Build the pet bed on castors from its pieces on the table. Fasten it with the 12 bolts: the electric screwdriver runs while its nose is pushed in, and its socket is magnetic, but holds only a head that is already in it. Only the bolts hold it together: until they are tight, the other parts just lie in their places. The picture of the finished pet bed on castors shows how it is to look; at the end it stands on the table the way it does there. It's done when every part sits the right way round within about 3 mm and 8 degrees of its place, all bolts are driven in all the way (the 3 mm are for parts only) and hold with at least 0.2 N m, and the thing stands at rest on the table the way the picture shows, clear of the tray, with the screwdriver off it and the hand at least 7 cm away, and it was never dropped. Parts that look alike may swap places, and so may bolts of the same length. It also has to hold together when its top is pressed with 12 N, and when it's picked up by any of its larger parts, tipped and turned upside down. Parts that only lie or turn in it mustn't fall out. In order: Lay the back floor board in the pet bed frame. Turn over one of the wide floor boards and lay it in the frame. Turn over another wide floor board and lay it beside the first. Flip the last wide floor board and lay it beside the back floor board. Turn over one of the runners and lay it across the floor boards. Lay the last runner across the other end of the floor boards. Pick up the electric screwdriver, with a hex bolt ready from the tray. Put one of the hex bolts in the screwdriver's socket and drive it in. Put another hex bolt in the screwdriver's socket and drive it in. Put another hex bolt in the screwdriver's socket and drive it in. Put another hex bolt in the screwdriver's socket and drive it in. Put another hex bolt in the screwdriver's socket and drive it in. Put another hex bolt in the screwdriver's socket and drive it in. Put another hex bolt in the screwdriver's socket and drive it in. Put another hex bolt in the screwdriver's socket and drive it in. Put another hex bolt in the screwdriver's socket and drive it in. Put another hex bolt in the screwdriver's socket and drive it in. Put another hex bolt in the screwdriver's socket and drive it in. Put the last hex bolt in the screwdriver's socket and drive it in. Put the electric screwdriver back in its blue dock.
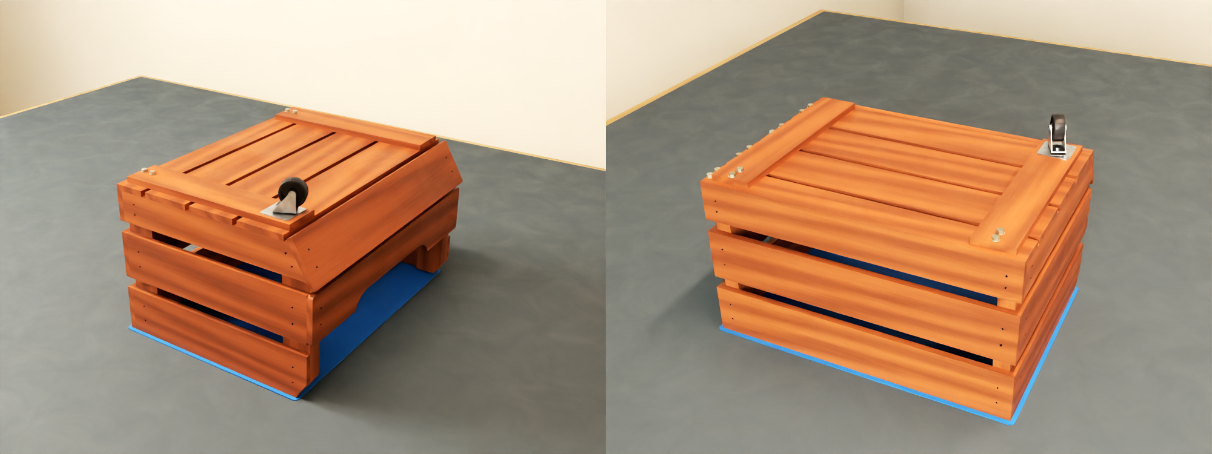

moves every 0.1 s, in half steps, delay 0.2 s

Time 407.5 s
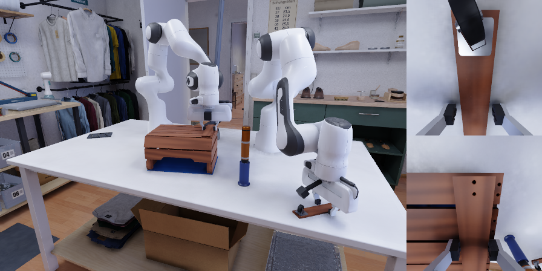C517 R505574518501600500599499483037e449462603 L596615421500600500472500596041e579483502

hold
R502502500
hold
hold
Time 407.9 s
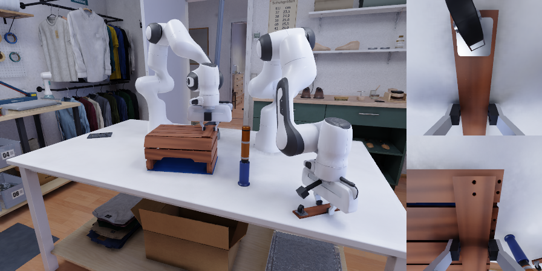C517 R505574518500600500599500483037e449463603 L596615421500600500472500596036e579483502

R500502502
R498502500
hold
R498502498
R500502498
hold
R500504500
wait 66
R500504500500500500515
R500504500500500500506
hold
hold
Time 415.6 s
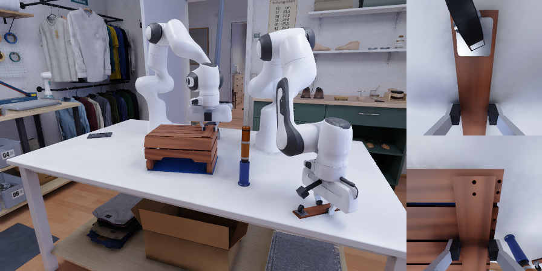C517 R505575518500600500599500483042e449463603 L596615421500600500472500596036e579483502

R500500500
hold
L500496500
L500488500
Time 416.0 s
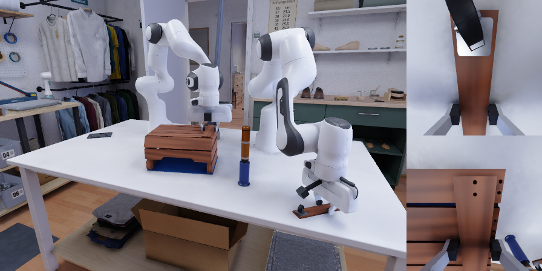C517 R505575518500600500599500483043e449463603 L596615421500600500472500596036e579483502

R500496500 L500476500
R500488500 L500464500
R494480502500502500500 L492444500
R482474507500504500500 L482422501502498500500e488458541
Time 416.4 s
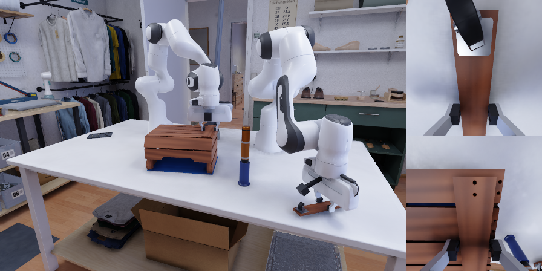C517 R505574518500600500599500483043e449462603 L596611421500600500472500596036e579480504

R459472515500508500467 L470408500500496500500
R431474524500514500500 L456408501500492500500
R412478533502518500500 L440416504502490500500
R404482536502520500500 L428422504502490500500
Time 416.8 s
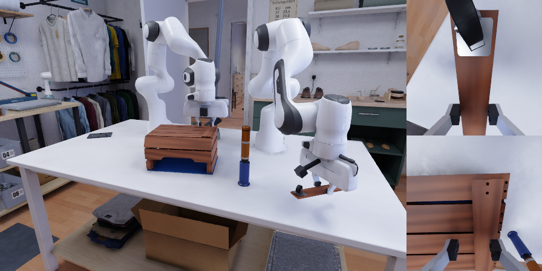C517 R496568521500600499597500477030e443458609 L590593421499600500469500595036e577471514

R402484534500522500500 L422430505500488500500
R400486532500524500500 L416438505500486500500
R400488530502524502500 L410446507502486500500
R398492528502524502500 L406452508500486500500
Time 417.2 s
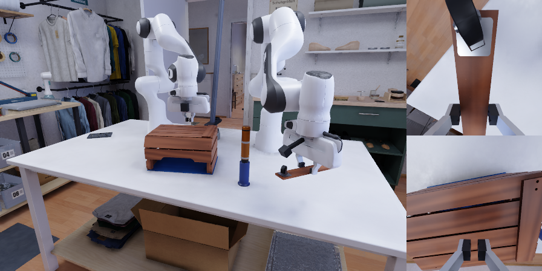C517 R476565528501600499592499462009e431453620 L574578422500600500460500591036e575465523

R397494526502526502500 L403456512500486500500
R395494524502526500500 L403462518500486500500
R395496524500526500500e456498543 L403464522500484500500
R395496522500528502500 L403468526500484500500
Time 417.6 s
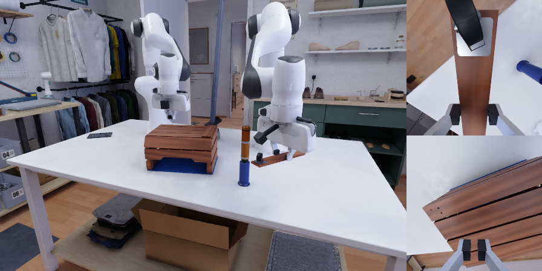C517 R454563534501600500584499445009e422451630 L554568425500600500449500586036e572462529

R395498520502528502500 L402472534500484500500
R395498518502528502500 L404478540500484500500
R395498518500530500500 L409482548500484502500
R395498520500530500500 L413480555500482502500
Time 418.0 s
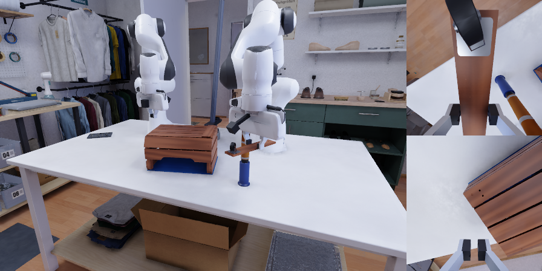C517 R431563538501600500571500429009e415451638 L533562432501600500439501579036e569460534

R393500520500530502500 L418482563502482500500
R397502520500532502500e487504521 L420486571502484500500
R397504522500532502500 L428490576500484500500
R397504524500534502500 L433492580500482502500
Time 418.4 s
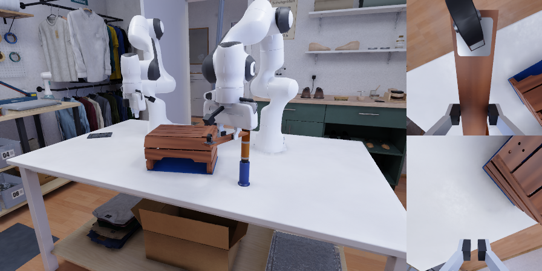C517 R409563543501600499553499415009e412452645 L515559445500600500428500570036e568458540

R397506526500534502500 L437494582500482500500
R398506530500536502500 L441496584502484500500
R400508536502538500500 L439498588502486500500
R402508540500538500500 L443500588500484500500
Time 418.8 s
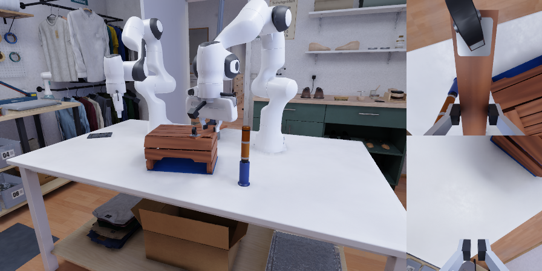C517 R387564548501600499530499405009e412452647 L501557462500600500420500559036e569456546

R405510546500540502500 L443502590500484500500
R409510552500542502500e496502506 L443504590500484500500
R413512559500542502500 L443506590502484500500
R418512565500542502500 L443508590502484502500
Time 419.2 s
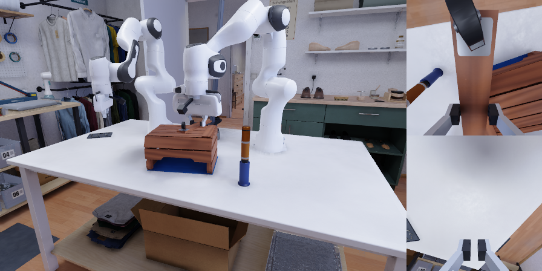C517 R367566558501600499501499400009e411452648 L489558481501600499413501549036e570454551

R424514573502542502500 L441510586500484502500
R431516578502542502500 L437510584500486500500
R437516584500542502500 L435512582502486500500
R443518588500542502500 L435516580502484500500
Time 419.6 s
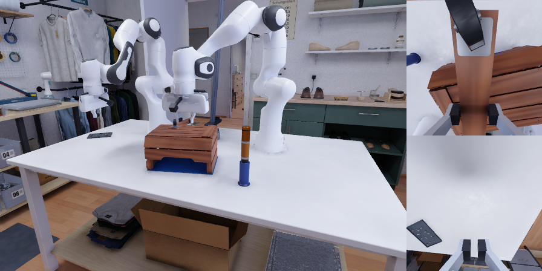C517 R351569573501600499470500405009e412452650 L476560500500600499407500537036e567454554

R449520591500542502500 L430520576500484500500
R454522595502542500500e503502512 L426522573500484500500
R458524597502540500500 L426524567500486502500e446520509
R462524596502540500500 L430530564500486502500
